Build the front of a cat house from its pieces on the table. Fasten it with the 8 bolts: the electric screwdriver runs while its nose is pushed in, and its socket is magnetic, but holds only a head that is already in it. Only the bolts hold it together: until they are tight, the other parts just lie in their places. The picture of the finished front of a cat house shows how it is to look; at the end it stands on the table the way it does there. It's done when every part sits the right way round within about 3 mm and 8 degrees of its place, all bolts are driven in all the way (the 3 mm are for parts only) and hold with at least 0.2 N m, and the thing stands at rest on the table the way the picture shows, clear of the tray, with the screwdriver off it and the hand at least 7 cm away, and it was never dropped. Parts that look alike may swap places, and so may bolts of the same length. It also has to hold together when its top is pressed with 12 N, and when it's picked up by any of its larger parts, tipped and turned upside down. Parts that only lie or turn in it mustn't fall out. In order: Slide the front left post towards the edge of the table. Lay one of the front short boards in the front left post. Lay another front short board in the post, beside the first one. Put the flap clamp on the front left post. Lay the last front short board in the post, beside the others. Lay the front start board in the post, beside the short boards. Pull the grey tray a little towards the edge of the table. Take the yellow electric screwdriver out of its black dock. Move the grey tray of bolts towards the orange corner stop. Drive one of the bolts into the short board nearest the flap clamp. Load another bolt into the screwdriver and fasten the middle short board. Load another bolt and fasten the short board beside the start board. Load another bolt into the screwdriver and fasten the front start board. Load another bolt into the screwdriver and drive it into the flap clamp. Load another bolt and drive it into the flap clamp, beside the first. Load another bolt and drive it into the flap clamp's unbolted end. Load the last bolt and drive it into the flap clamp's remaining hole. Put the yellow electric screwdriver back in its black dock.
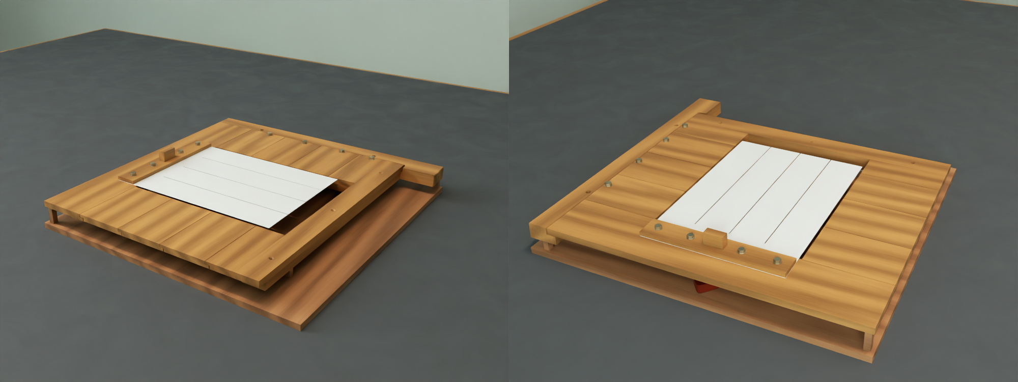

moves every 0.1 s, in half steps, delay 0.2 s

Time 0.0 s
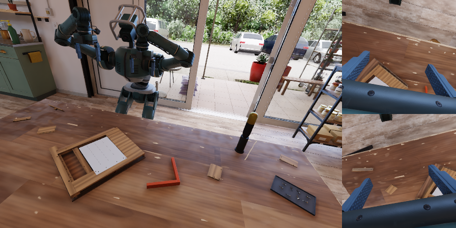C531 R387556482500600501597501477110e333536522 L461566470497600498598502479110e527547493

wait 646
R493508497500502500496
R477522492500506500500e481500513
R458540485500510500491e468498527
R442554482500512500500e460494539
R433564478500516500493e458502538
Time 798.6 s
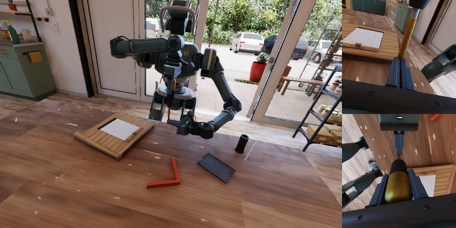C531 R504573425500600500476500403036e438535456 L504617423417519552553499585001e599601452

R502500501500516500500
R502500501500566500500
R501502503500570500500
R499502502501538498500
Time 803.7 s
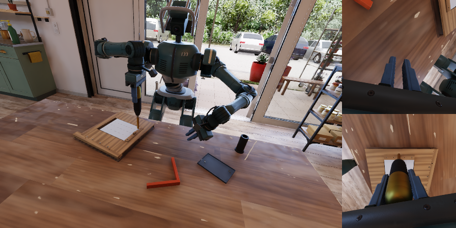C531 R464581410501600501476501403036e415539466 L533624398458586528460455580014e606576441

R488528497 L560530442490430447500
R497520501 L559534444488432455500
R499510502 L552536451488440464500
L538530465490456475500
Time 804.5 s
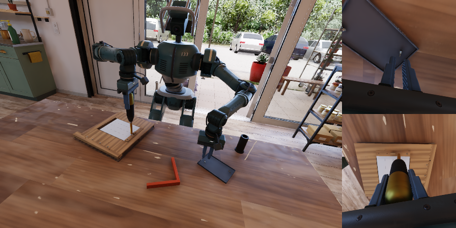C531 R458588408501600501477501403036e411543467 L554634381502600502402502522014e602571437

L500500500
hold
hold
hold
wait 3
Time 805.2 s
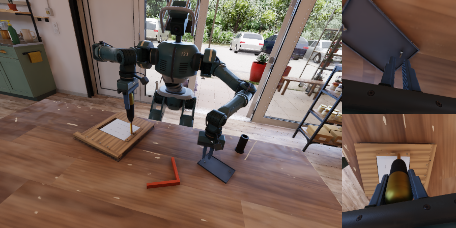C531 R458588408501600501477501403036e411543467 L554634381503600502402502521014e601571437

hold
hold
hold
hold
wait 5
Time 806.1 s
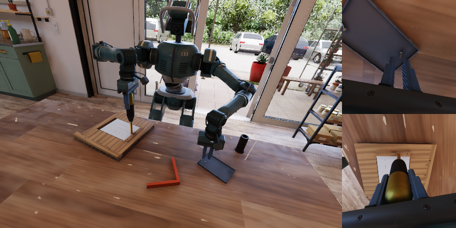C531 R458588408501600501477501403036e411543467 L554634381502600502402502521014e601571437

hold
hold
hold
hold
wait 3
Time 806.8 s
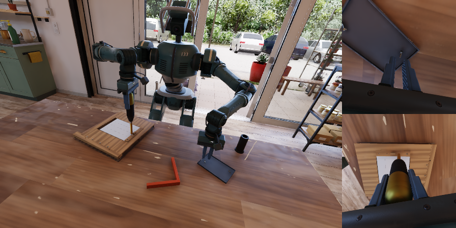C531 R458588408501600501477501403036e411543467 L554634381502600502402502521014e601571437

hold
hold
hold
hold
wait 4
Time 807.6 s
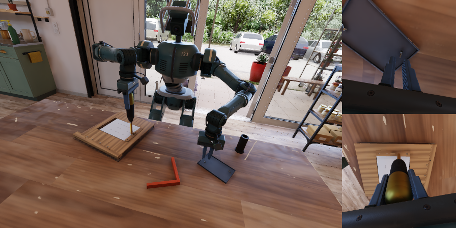C531 R458588408501600501477501403036e411543467 L554634381502600502402502521014e601571437

hold
hold
hold
hold
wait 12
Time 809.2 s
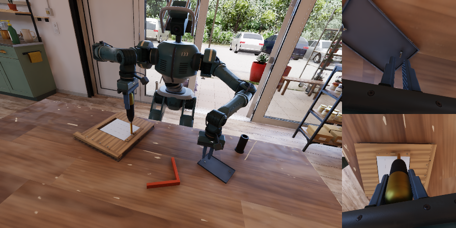C531 R458588408501600501477501403036e411543467 L554634381502600502402502521014e601571437

hold
hold
hold
hold
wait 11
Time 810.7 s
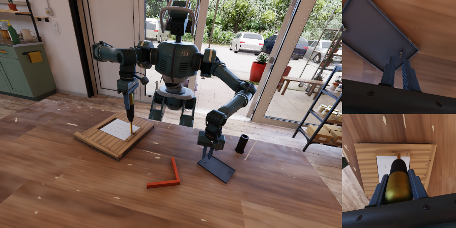C531 R458588408501600501477501403036e411543467 L554634381502600502402502521014e601571437

hold
hold
hold
hold
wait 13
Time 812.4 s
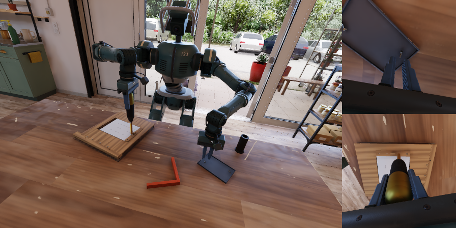C531 R458588408501600501477501403036e411543467 L554634381502600502402502521014e601571437

hold
hold
hold
hold
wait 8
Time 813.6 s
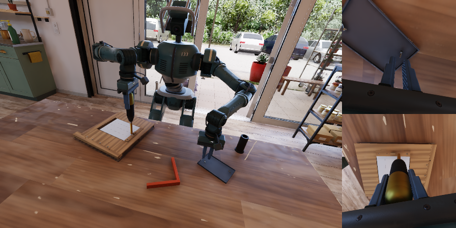C531 R458588408501600501477501403036e411543467 L554634381502600502402502521014e601571437

hold
hold
hold
hold
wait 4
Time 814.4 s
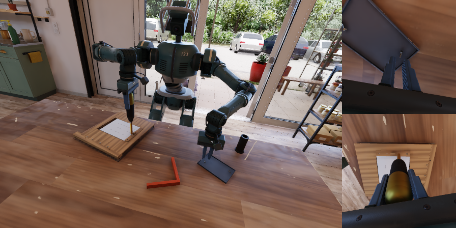C531 R458588408501600501477501403036e411543467 L554634381502600502402502521014e601571437

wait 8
L500500500500500500492
R500498500 L500508500499498502500
R501498498 L497518501499496502500
R501500498 L497520501500496500500
R500502500 L498516499500496500500
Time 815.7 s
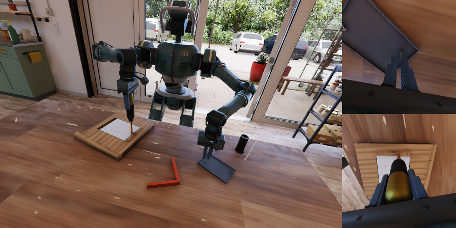C531 R458588408501600501477501403036e411543467 L554634381502600501402502521005e601571437

R500502500 L498508495
R500502500 L499504493
R500504500 L498500490
R499504502 L497498488
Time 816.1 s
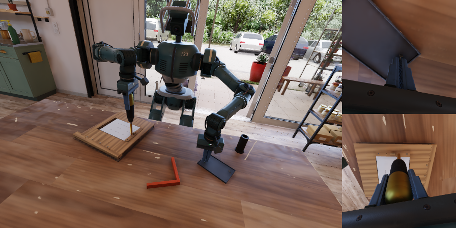C531 R458589408501600501477501403036e411543467 L553638381502600501402501518003e601573437

L497498488
R500498500 L497500488
hold
L499500497500500500506
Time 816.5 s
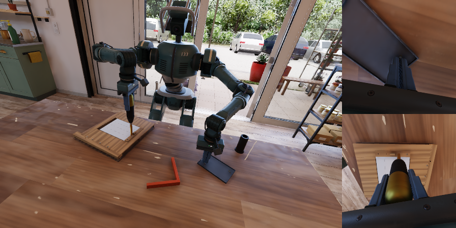C531 R457590408501600501477501403036e411544467 L553638379502600501402501518003e598573436

L500498500
hold
hold
L501500503
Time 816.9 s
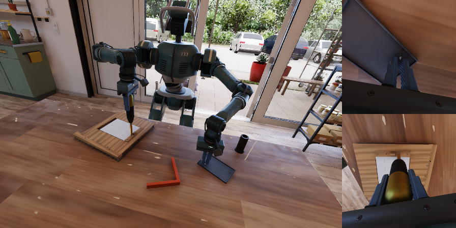C531 R457590408501600501477501403036e411544467 L553638378502600502402501518009e597573435

L502504505
L501506503
hold
L500502500500500500503
L501500503500500500503
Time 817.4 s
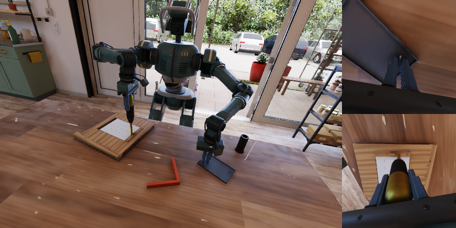C531 R458590408501600501477501403036e411544467 L553638378502600501402501518009e598573435

L501500503500500500495
L500500500
hold
L499500497
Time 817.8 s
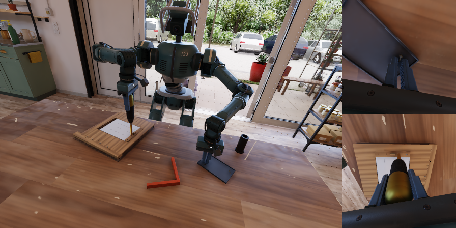C531 R458590408501600501477501403036e411544467 L553639378502600501402501518004e598573436

L500500496
L498502495
L497504496
L499504497
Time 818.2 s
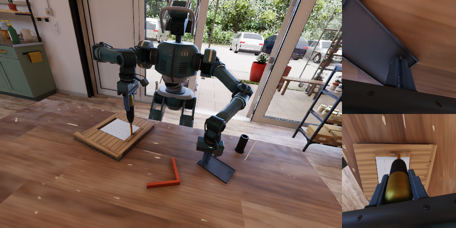C531 R458590408501600501477501403036e411544467 L553639378502600502402501518004e597573435

L502502501500500500495
hold
hold
L500502500
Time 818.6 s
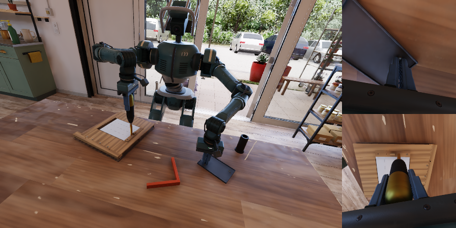C531 R457590408501600501477501403036e411544467 L552639377502600501402501518003e597573435

hold
hold
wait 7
Re503536495 Le500514504
hold
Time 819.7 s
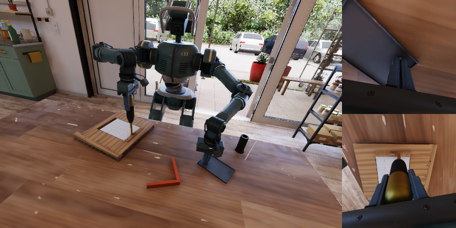C531 R458590408501600501477501403036e411544467 L553639377502600502402501518001e597573435

hold
hold
hold
R500498500 L500500500
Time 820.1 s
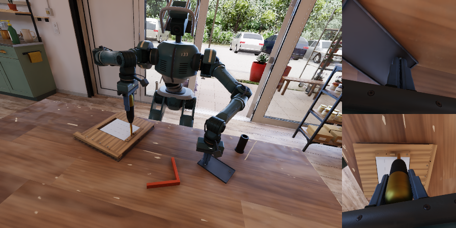C531 R457590408501600501477501403036e411548467 L553639377502600502402502518001e597575435

R501504503 L500484500500502500500
R501510503 L496466503501506503500
R499512502 L478452518505526513500
R500514500 L457452540510552527500
L448462555512570536500
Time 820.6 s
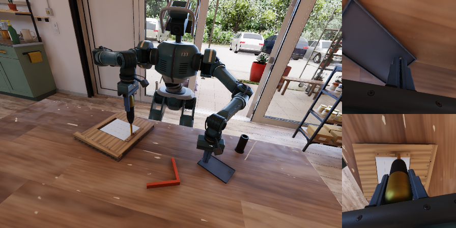C531 R458591408501600500477500403036e411549467 L552635378500600502402500522001e597574435

R498512499 L445468560510576544500
L444470562505576551500
R500510500 L443472560501572554500
R501510498 L444478558498568556500
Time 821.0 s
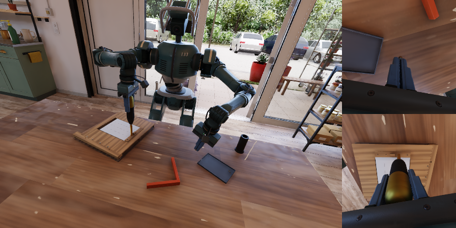C531 R458592408501600500477501403036e411549467 L541627388477596514429473565001e602573437

L443484555494564559500
L445486552488558563500
R500510500 L444486553485554566500
R499510502 L449484553482550567500
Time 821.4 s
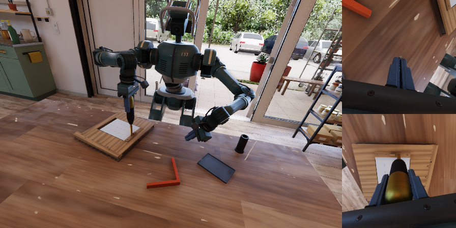C531 R458592408500600501477501403036e411549467 L528624399450582529482457589001e605579441

L450484554478546569500
L452486550473540571500
R500510500 L453486549471536572500
L454486547470528570500
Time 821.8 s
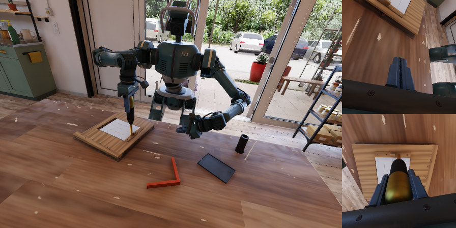C531 R458592408501600500477501403036e411549467 L516620410428556540532475592001e605588445

L456486548470522570500
L464488538475516557500
R500510500 L476490528480510542500
L487494514489504524500
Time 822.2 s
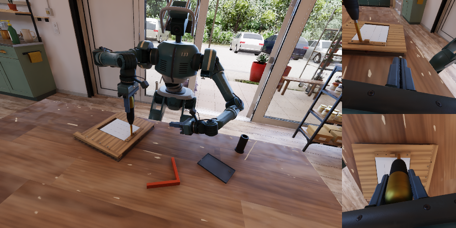C531 R458592408500600500477501403036e411549467 L506617420415526546551517584001e602600452

hold
L500500500
hold
R501510498
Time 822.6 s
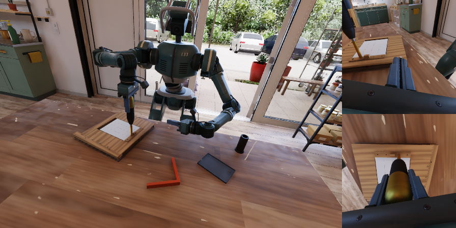C531 R458592408500600500477501403036e411549467 L504616422414517547550530581001e599605455

hold
R500512500
hold
hold
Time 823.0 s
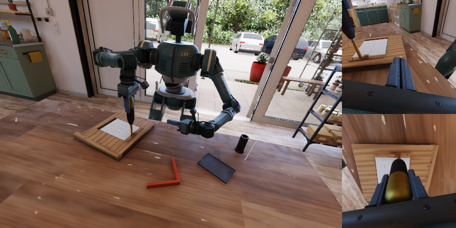C531 R458593408500600501477501403036e411549466 L504616422414517547550530581001e599605455

hold
hold
hold
hold
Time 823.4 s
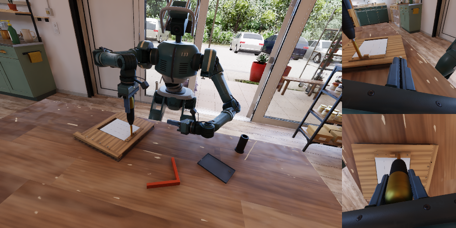C531 R458593408500600501477501403036e411550467 L504616422414517547550530581001e599605455

hold
hold
hold
hold
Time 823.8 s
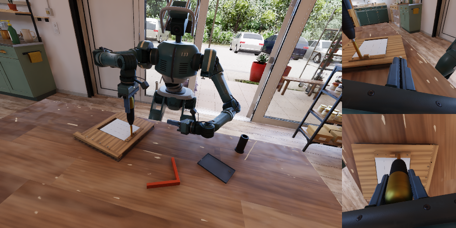C531 R458593408500600501477501403036e411550467 L504616422414517547550530581001e599605455

hold
hold
hold
hold
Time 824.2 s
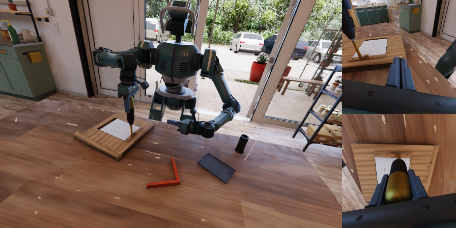C531 R458593408500600501478501403036e411550467 L504616422414517547550530581001e599605455

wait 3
R500504500
R500498500
R502496501500498500500
R502498501500496500500
R500500500500496500500
